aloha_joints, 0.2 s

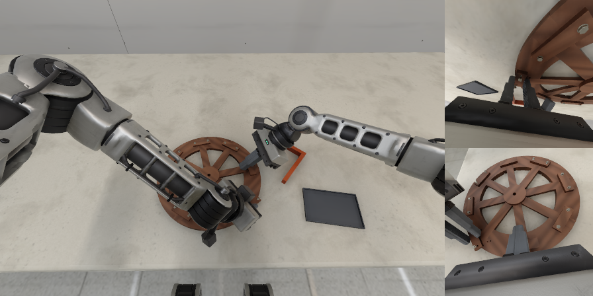R joints 53 35 -79 79 105 -58 -77, 430 -65 38, -16 65 -74, 97 23 0, 0. L joints 80 6 -131 111 18 -50 92, 317 -73 28, 34 -45 -82, 79 61 0, 18. Torso joints 438. Base. Head 0 53. Camera 114 0 543, 60 0 -80, 0 -100 0
[1.388, 0.108, -2.279, 1.942, 0.319, -0.865, 1.600, 0.17, 0.921, 0.618, -1.371, 1.380, 1.832, -1.011, -1.352, 0.00, 0.438, 0.000, 0.000, 0.000, 0.001, 0.925]

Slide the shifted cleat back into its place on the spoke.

[1.388, 0.108, -2.279, 1.942, 0.320, -0.865, 1.600, 0.08, 0.921, 0.618, -1.371, 1.380, 1.832, -1.011, -1.352, 0.00, 0.438, 0.000, 0.000, 0.000, 0.000, 0.925]
